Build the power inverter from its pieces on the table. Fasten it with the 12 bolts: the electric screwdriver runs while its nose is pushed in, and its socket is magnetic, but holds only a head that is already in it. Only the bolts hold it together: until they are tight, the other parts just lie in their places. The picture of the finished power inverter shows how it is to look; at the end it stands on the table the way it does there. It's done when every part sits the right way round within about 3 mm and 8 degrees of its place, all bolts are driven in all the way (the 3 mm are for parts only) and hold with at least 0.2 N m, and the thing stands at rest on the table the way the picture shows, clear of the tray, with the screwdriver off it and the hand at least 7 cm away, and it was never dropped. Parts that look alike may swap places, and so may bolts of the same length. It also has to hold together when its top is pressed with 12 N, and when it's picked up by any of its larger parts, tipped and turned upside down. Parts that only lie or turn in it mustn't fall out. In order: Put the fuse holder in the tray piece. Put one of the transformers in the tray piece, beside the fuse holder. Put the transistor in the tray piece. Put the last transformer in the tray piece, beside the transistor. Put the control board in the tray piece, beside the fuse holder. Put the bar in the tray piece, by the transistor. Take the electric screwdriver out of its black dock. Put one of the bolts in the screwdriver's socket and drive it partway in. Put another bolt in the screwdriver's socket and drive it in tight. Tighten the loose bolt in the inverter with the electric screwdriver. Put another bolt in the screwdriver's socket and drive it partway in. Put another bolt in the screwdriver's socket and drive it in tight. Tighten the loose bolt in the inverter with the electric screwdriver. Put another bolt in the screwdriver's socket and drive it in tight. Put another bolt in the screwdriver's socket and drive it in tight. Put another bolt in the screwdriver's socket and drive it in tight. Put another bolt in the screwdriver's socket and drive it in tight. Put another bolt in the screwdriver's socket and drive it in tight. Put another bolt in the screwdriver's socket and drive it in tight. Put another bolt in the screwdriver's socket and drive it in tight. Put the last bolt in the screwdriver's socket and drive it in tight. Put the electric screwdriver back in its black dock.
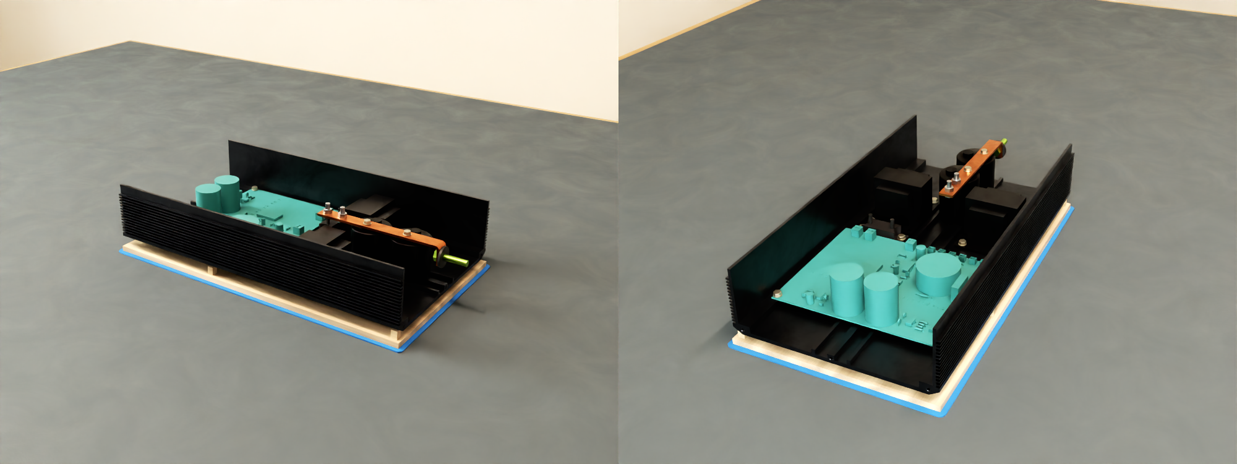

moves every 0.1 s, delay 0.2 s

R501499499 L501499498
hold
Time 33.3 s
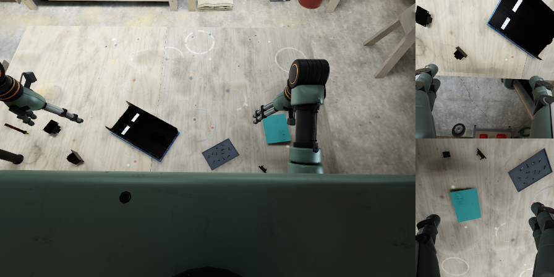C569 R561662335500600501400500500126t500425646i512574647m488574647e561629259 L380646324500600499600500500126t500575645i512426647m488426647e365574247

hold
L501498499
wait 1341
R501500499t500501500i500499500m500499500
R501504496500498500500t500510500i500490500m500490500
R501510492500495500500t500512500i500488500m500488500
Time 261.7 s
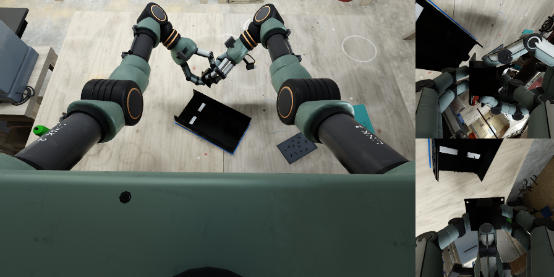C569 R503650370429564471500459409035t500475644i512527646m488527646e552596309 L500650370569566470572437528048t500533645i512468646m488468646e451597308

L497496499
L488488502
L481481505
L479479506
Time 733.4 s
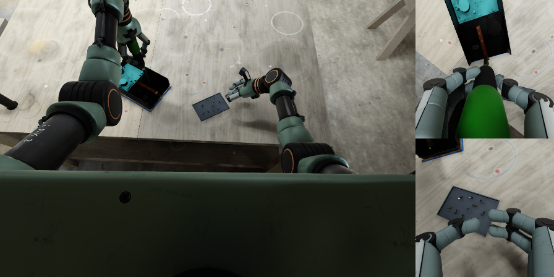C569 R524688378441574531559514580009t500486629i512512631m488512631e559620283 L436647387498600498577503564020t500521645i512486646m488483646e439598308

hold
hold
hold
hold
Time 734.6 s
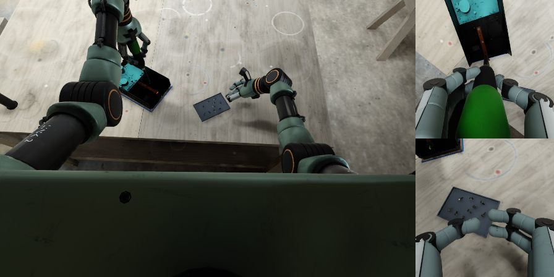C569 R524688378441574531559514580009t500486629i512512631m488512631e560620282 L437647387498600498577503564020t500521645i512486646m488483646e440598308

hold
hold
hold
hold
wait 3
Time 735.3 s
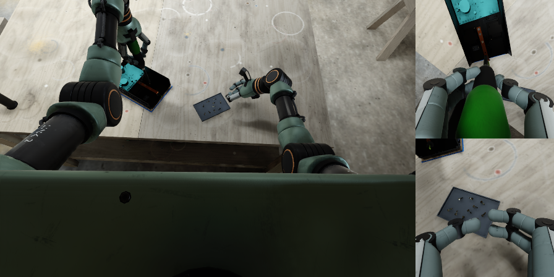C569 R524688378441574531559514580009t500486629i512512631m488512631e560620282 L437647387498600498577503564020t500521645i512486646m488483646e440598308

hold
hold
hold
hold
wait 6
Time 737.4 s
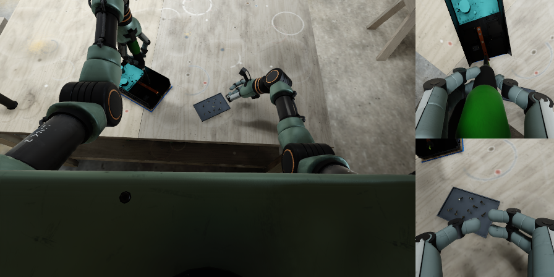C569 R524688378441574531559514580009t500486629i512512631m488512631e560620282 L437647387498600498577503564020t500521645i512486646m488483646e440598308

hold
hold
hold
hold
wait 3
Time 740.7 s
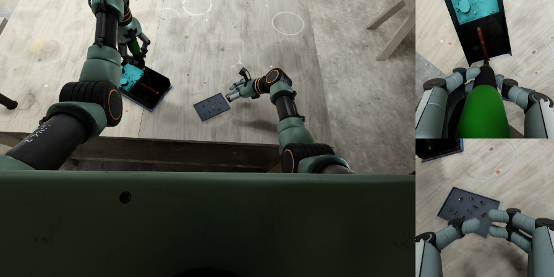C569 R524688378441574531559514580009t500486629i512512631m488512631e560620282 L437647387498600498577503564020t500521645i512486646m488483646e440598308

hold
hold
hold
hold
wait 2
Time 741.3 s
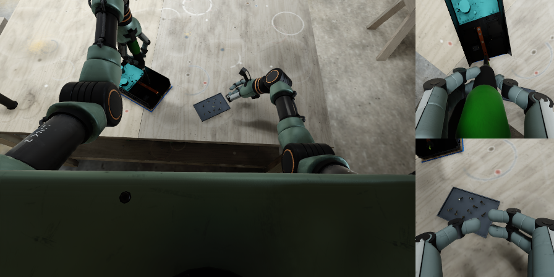C569 R524688378441574531559514580009t500486629i512512631m488512631e560620282 L437647387498600498577503564020t500521645i512486646m488483646e440598308

hold
hold
hold
hold
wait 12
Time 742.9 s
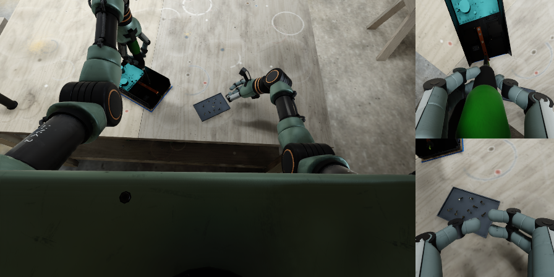C569 R524688378441574531559514580009t500486629i512512631m488512631e560620282 L437647387498600498577503564020t500521645i512486646m488483646e440598308

hold
hold
hold
hold
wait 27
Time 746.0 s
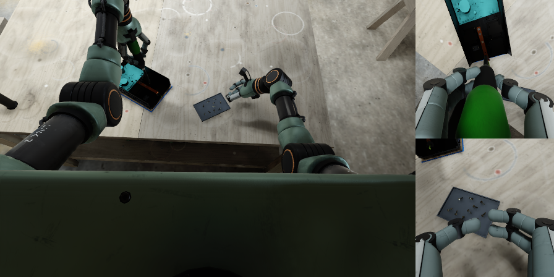C569 R524688378441574531559514580009t500486629i512512631m488512631e560620282 L437647387498600498577503564020t500521645i512486646m488483646e440598308

hold
L500501498
L499505498
L498510498
L498513499
L498514498
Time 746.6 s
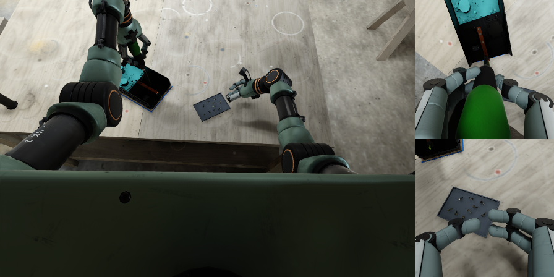C569 R524688378441574531559514580009t500486629i512512631m488512631e560620282 L436649387498600498577503564020t500521645i512486646m488483646e439599308

L499512498
L500508498
L501503498
hold
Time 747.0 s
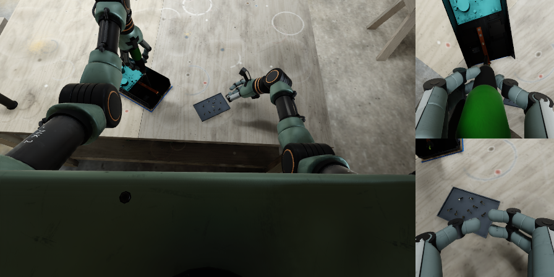C569 R524688378441574531559514580009t500486629i512512631m488512631e560620282 L436656387498600498577503564020t500521645i512486646m488483646e439599307

hold
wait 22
L500499498
L501500498
L501500498
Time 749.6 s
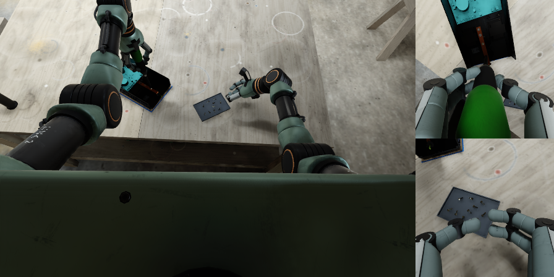C569 R524688378441574531559514580009t500486629i512512631m488512631e560620282 L436657387498600498577503564020t500521645i512486646m488483646e439599307

L501500498
hold
L501499498
hold
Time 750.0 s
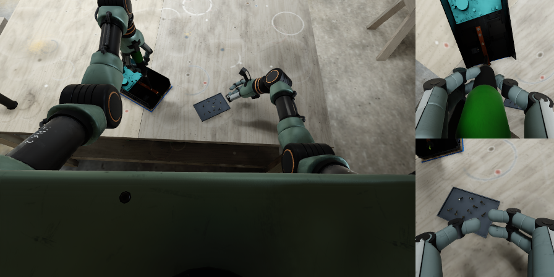C569 R524688378441574531559514580009t500486629i512512631m488512631e560620282 L436658387498600498577503564020t500521645i512486646m488483646e439599307

L500498498
hold
hold
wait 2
L500499499
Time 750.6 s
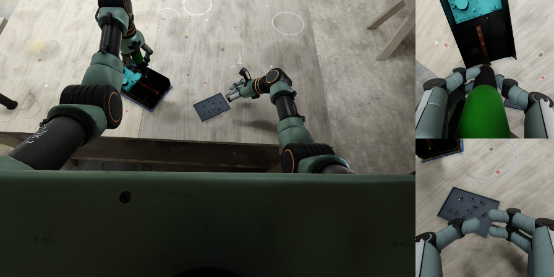C569 R524688378441574531559514580009t500486629i512512631m488512631e560620282 L436658387498600498577503564020t500521645i512486646m488483646e439600307

L500500499
L500500499
L500500498
L500500498
L500501498
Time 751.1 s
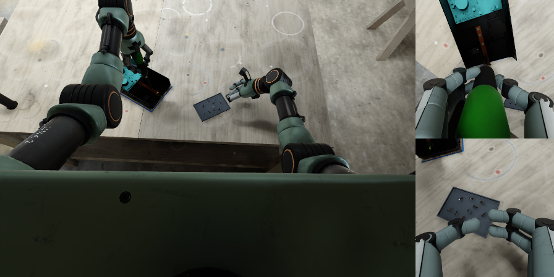C569 R524688378441574531559514580009t500486629i512512631m488512631e560620282 L436659387498600498577503564020t500521645i512486646m488483646e439599307

hold
L500501498
hold
hold
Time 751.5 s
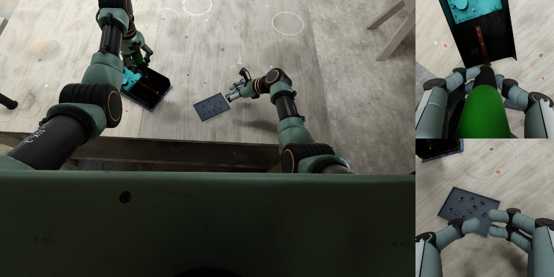C569 R524688378441574531559514580009t500486629i512512631m488512631e559620283 L436659387498600498577502564020t500521645i512486646m488483646e439599308

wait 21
L500502498
L500503498
hold
L500503497
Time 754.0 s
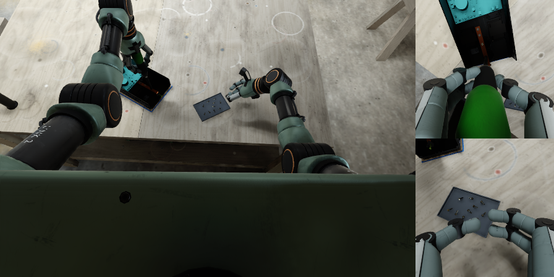C569 R524688378441574531559514580009t500486629i512512631m488512631e559620283 L436659387498600498577502564020t500521645i512486646m488483646e439599308

hold
L500503497
L500504497
hold
hold
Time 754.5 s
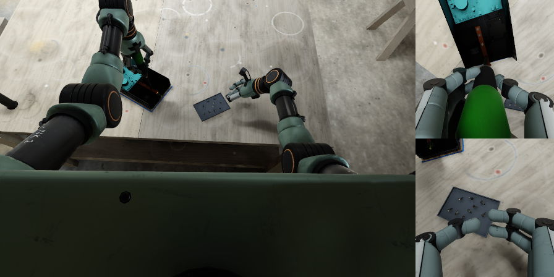C569 R524688378441574531559514580009t500486629i512512631m488512631e559620283 L436660387498600499577502564020t500521645i512486646m488483646e439599308

hold
L500504497
hold
hold
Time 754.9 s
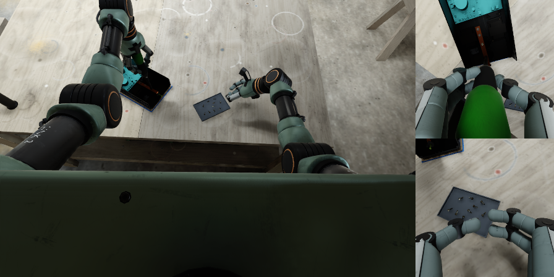C569 R524688378441574531559514580009t500486629i512512631m488512631e559620283 L436660387498600499577502564020t500521645i512486646m488483646e439599308

L500504498
hold
hold
L500504497
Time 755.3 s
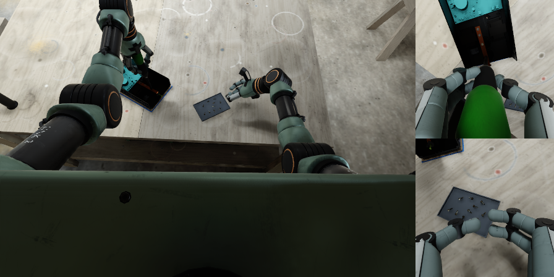C569 R524688378441574531559514580009t500486629i512512631m488512631e559620283 L436660387498600499577502564020t500521645i512486646m488483646e439599308

hold
hold
hold
L500504497
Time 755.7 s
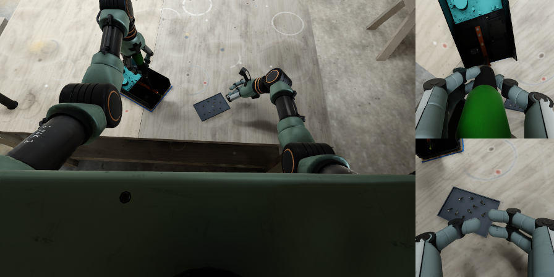C569 R524688378441574531559514580009t500486629i512512631m488512631e559620283 L436660387498600499577502564020t500521645i512486646m488483646e439599308

hold
L500505497
hold
hold
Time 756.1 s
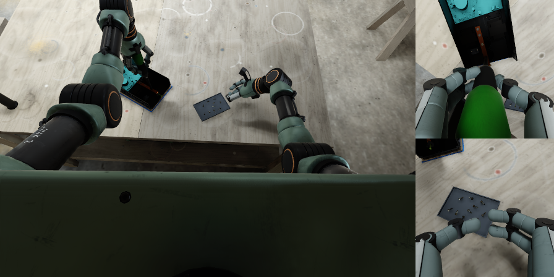C569 R524688378441574531559514580009t500486629i512512631m488512631e559620283 L436660387498600499577502564020t500521645i512486646m488483646e439599308

hold
hold
hold
hold
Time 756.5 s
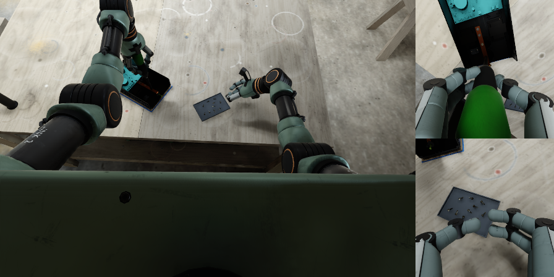C569 R524688378441574531559514580009t500486629i512512631m488512631e559620283 L436661387498600499577502564020t500521645i512486646m488483646e439599308

hold
hold
hold
hold
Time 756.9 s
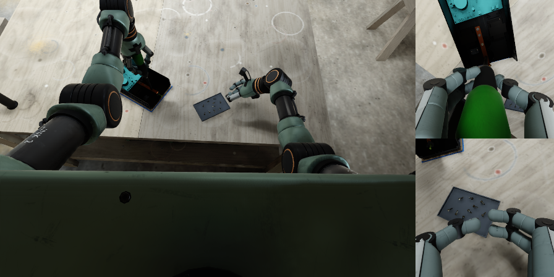C569 R524688378441574531559514580009t500486629i512512631m488512631e559620283 L436661387498600499577502564020t500521645i512486646m488483646e439599308

hold
hold
L500504497
hold
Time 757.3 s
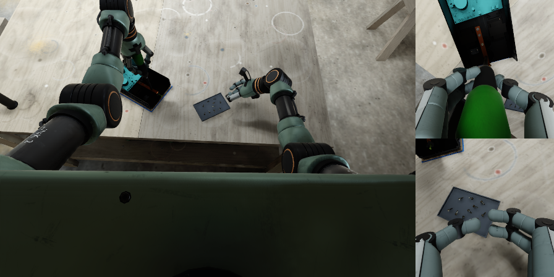C569 R524688378441574531559514580009t500486629i512512631m488512631e559620283 L436661387498600499577502564020t500521645i512486646m488483646e439599308

hold
L500505498
hold
Lt500469484
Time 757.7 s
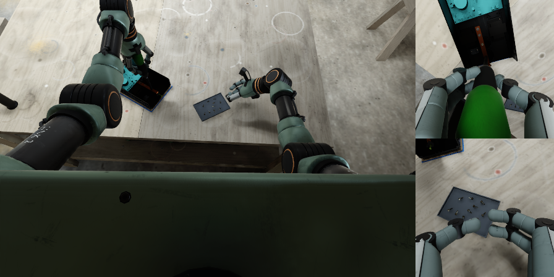C569 R524688378441574531559514580009t500486629i512512631m488512631e559620283 L436661387498600499577502564020t500521645i512486646m488483646e439599308

hold
hold
hold
L500504497
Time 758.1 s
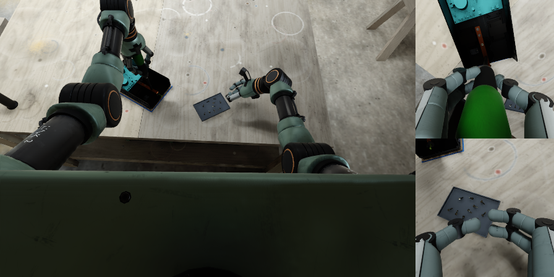C569 R524688378441574531559514580009t500486629i512512631m488512631e559620283 L436661388498600499577502564020t500521645i512486646m488483646e439599308

hold
hold
hold
hold
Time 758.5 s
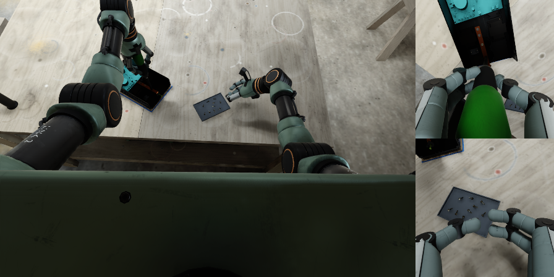C569 R524688378441574531559514580009t500486629i512512631m488512631e559620283 L436661388498600499577502564020t500521645i512486646m488483646e439599308

hold
hold
hold
hold
